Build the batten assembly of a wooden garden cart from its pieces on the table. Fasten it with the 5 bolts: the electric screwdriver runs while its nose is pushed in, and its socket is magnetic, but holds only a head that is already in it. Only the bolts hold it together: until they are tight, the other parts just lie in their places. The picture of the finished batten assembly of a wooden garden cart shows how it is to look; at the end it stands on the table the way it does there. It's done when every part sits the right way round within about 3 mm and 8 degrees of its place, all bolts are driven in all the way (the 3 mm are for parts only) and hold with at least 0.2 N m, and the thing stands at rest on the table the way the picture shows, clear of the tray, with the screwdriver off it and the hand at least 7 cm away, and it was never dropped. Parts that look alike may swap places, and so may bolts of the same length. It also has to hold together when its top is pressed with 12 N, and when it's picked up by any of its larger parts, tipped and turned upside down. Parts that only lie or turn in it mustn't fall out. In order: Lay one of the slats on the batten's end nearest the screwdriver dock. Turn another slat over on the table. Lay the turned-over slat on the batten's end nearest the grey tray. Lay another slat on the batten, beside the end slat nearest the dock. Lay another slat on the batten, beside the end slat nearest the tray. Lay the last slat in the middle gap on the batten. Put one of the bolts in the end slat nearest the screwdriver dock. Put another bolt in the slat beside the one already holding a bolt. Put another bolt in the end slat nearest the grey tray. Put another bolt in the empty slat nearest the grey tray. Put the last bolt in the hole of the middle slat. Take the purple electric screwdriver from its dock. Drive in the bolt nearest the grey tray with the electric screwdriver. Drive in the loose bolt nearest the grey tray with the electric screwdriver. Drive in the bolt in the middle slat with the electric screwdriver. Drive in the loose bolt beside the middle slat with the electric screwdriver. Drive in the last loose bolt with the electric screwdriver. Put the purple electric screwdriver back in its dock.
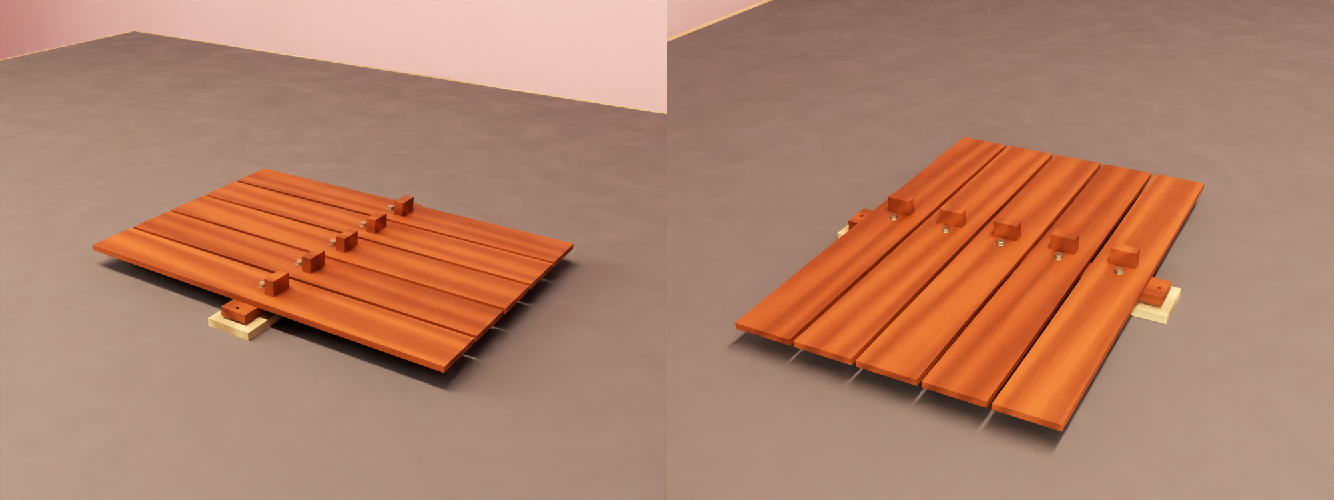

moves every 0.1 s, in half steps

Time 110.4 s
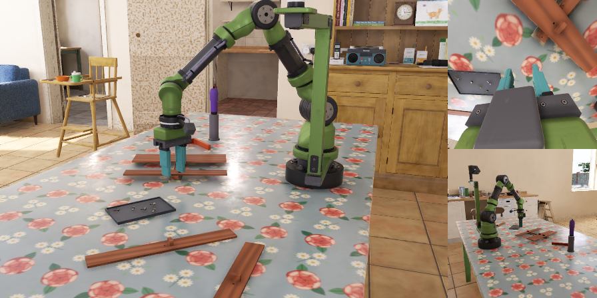C515 R467593526500600500564500577042e526488543

R500498393500458500500
R499502391500458500500
R500502389500458500504
R500504389498458499500
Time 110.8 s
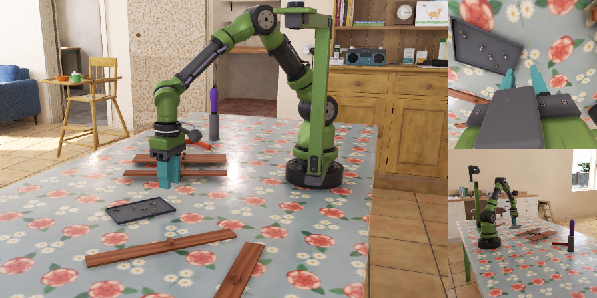C515 R467593503500600500537500593036e523491534

R502506389498458499500
R503506392500458500500
R502502394499456502500
R500500395497456501500
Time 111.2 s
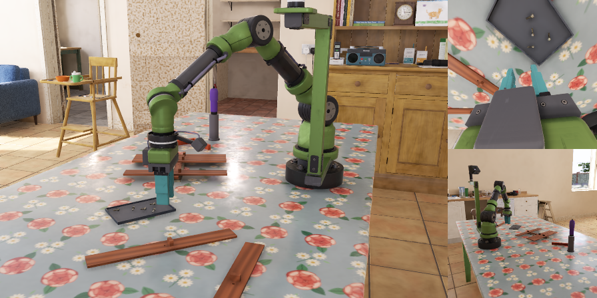C515 R467594483500600500510500599036e520498525

R499500392500458500500
R499500392500460500500
R499500399500460500500e482562452
R498500409498464499500e478564464
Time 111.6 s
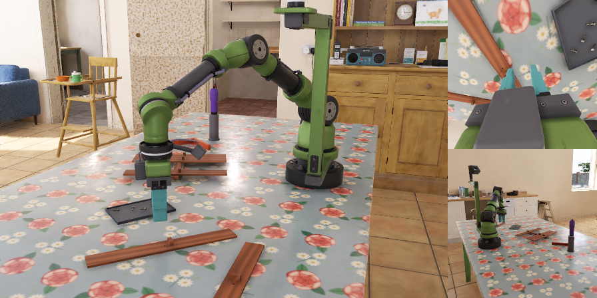C515 R467594458501600501476500597036e516510514

R501500425497470501500e480560471
R502500442499476502500
R499500458500482500500e493542477
R498502474500490500500
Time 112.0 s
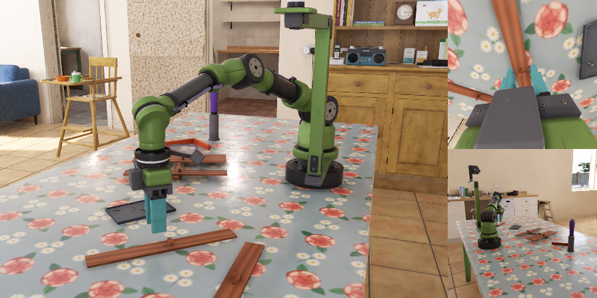C515 R467594446501600500461500592036e514522507

R497502489
hold
hold
hold
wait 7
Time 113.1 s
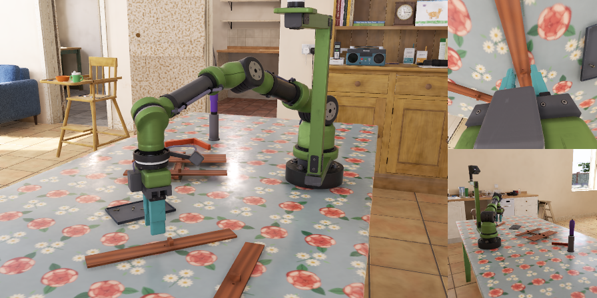C515 R467594446501600500460500592036e513524506

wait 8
R506502502501498498500
R513508506502498492500
R522514509504500487500
R528520511507500483500
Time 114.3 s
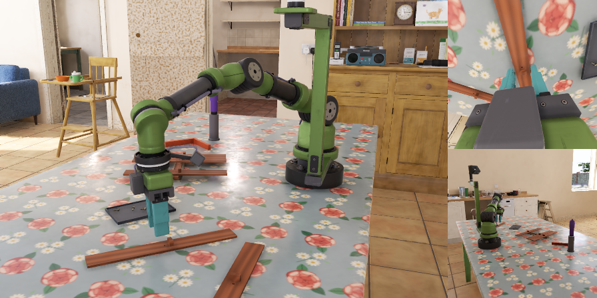C515 R469596447506600502460501592036e513524506

R530522510507500483500
R525524508507500485500
R517524507505500491500
R509524505
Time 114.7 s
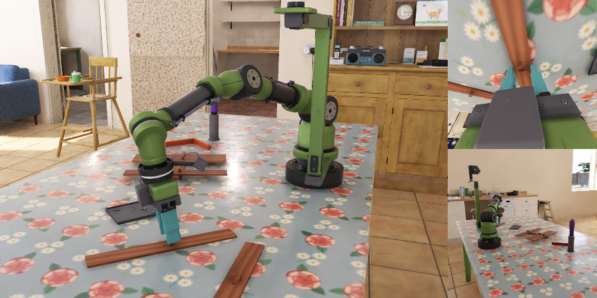C515 R475601449516599507460500592036e512528505

R503520503501500498500
hold
hold
hold
R500500500500500500464
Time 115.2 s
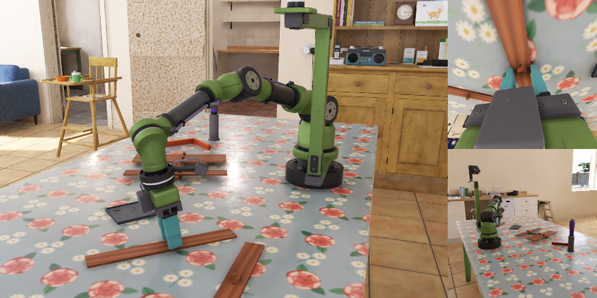C515 R475603449517598507460500592036e512529505

hold
hold
hold
hold
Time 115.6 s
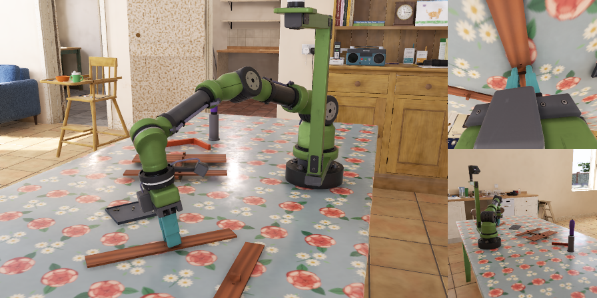C515 R475603449517598507460500592017e512529505

R500500500
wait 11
R500496500
R500480500
R499462502
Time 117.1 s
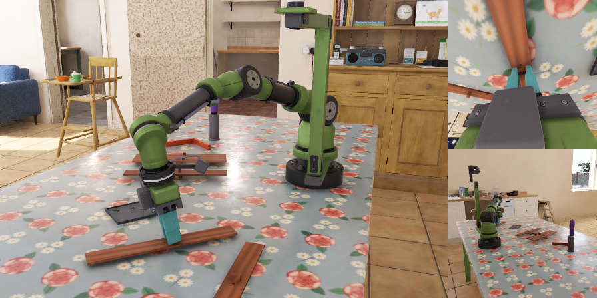C515 R475601449517598507460501592017e512528505

R498450514
R499448531500504500500
R496462560500506500500
R494480584500508500500
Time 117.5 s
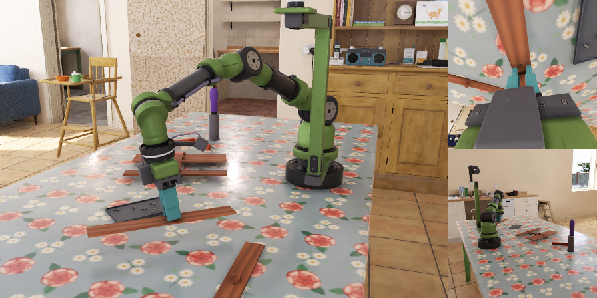C515 R474592458516599506462500593017e512518511

R494492599501510498500
R494498603501510498500e497446577
R494502605500510500500
R496502606502510501500
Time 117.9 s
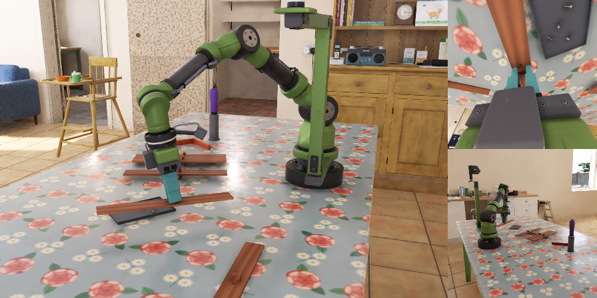C515 R473592480517599504470501595017e512505528

R498500606503512499500
R497500608501510498500
R497502608500510500500
R496504606500510500500
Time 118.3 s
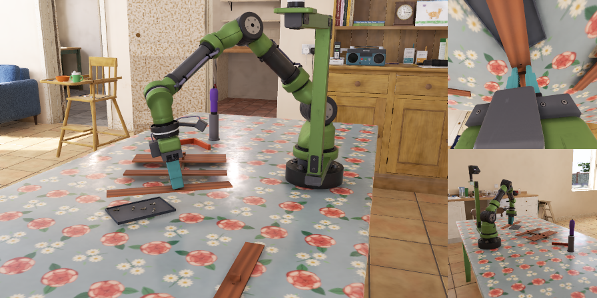C515 R472592503517598503477501597017e515497541

R496504604502510501500
R497502602503510499500
R497500602501510498500
R499498602500510500500
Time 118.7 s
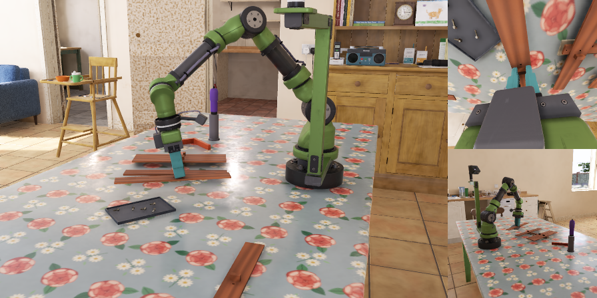C515 R472592525518598502485501599017e519493551

R499498602500510500500e516488549
R497500602500510500500
R494500603500510500500
R491496602502510501500
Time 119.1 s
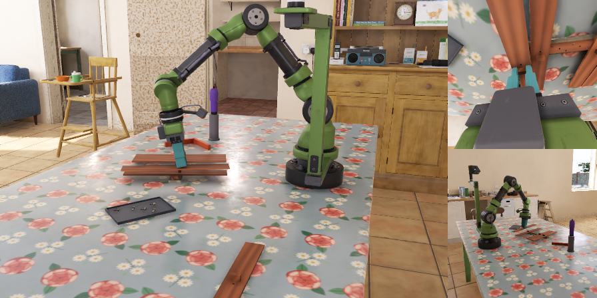C515 R471592547517598501492501600017e522490561

R490496598503510499500
R492498590502510501500
R497514570500508500500
R499528548500504500500
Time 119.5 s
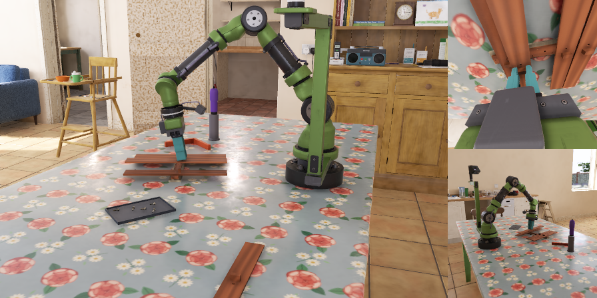C515 R470594564518598500499501600017e523491567

R500530525
R501524511
R501514503
hold
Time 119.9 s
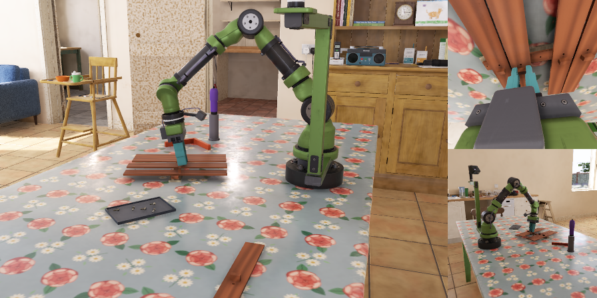C515 R470598566518598500499500600017e521493569

hold
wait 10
R499504497
R497508497
R497508497
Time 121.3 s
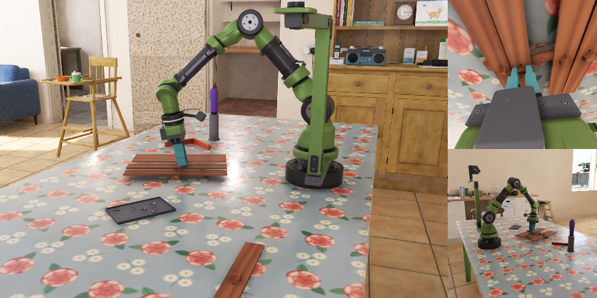C515 R469599566518598500499500600017e520494569

R499506497
R501506498
hold
R501504498
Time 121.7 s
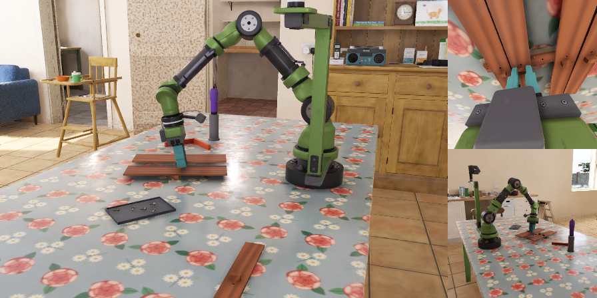C515 R469600566518598500499500600017e519494569

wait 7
R500502500500500500518
hold
hold
hold
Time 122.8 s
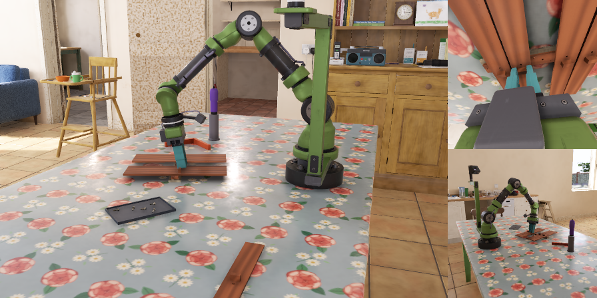C515 R469600566518598500499500600027e519494569

hold
hold
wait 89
R500492500
R500474500
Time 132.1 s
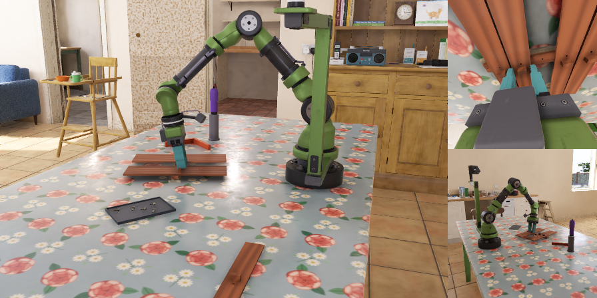C515 R469599566518598500499500600035e520494569

R503462490500490500504
R513464466501468498500
R521472442501448496500
R523484421502432494500
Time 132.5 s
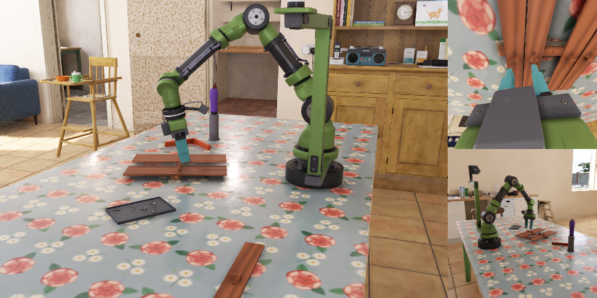C515 R472592557518598506472500596039e524490565

R522494411502422494500
R521498408502418494500
R522500411504418495500
R524502413506420495500
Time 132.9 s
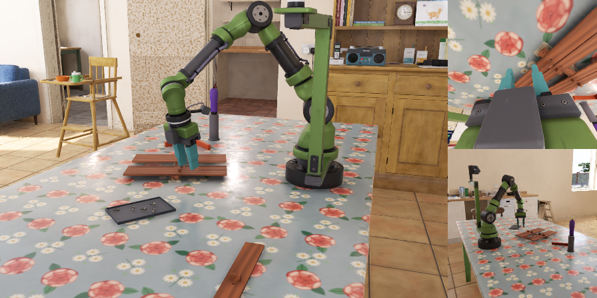C515 R477592538515597519422500563039e524489557

R523504415506420495503
R522504412505418497500
R523504409505418497500
R519502407504420499500e495506463
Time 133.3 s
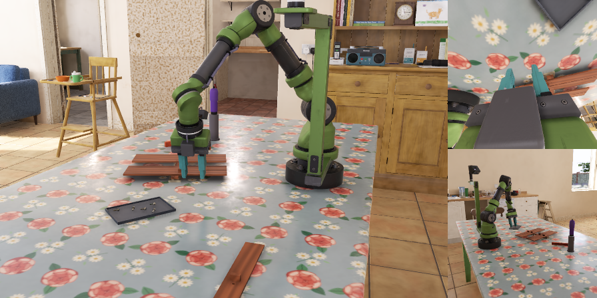C515 R482592519502596528400500507041e523489548

R517502409504420499503
R518504409506420502494
R519504407506418502500
R522500406503418503500
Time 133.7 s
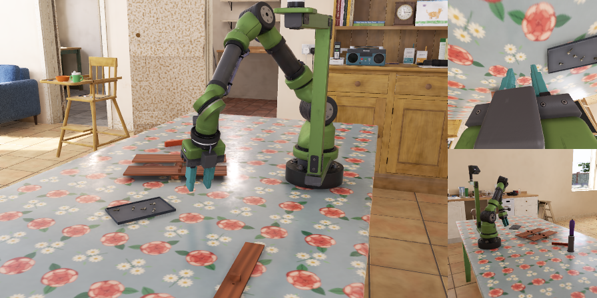C515 R486593499484595528414501449036e523491539

R522498404503420503500
R521502400503420505500
R523502396503418505500
R524502398503418505500
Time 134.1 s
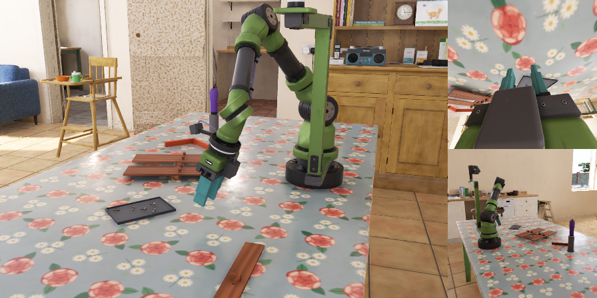C515 R490593478467593516458501409036e524493530

R523500402501420504500
R524500405500420506500e494514479
R527498404500418506500
R525498401498418506500
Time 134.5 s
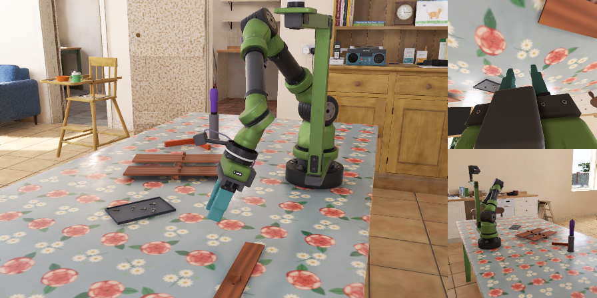C515 R496593457461592494517501402036e523496525

R523498400496420505500
R523500400496420505500
R526498399496420505500
R527498404494422505500
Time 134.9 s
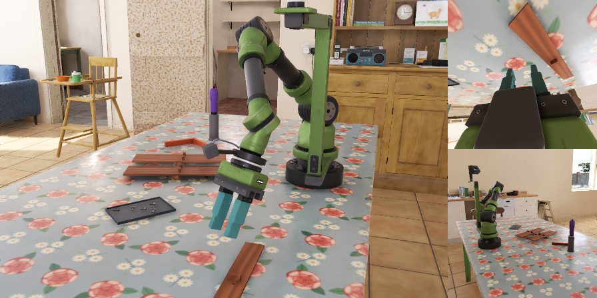C515 R501593436468590470570501428036e520501520

R528498412495428503500
R524500426495440503500
R519502441496452501500
R513502458497466501500
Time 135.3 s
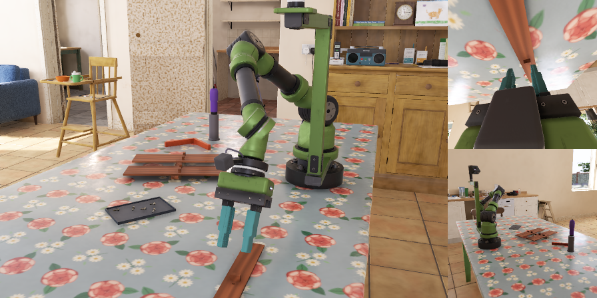C515 R506593421482589458593500462036e515509517

R508500475497478501500
R506500489
hold
hold
R500500500
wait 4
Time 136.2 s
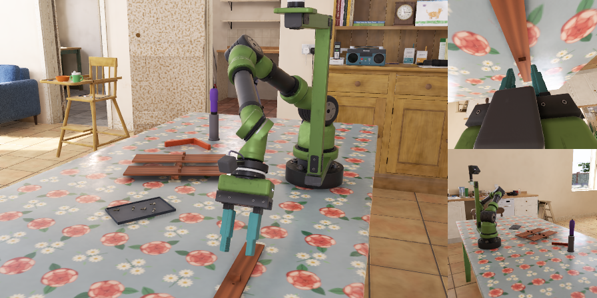C515 R507593419485588456595500468036e513512516

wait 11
R501502498
R499510491
R495522482500498500500e493528483
R496530480
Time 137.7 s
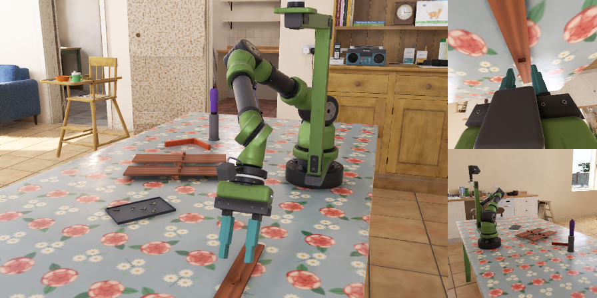C515 R506596416485588456595500469036e513514514

R497530482
R497528489
R497524495
R501514498
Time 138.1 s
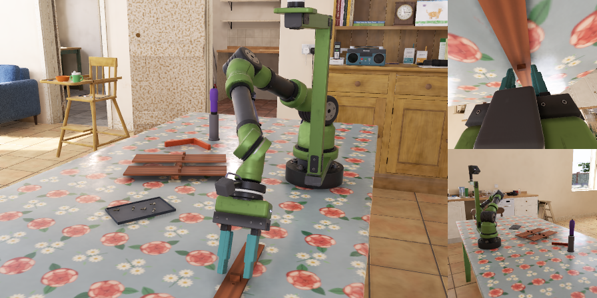C515 R506602414485588456595500469036e512519511

hold
hold
R500500500500500500464
hold
hold
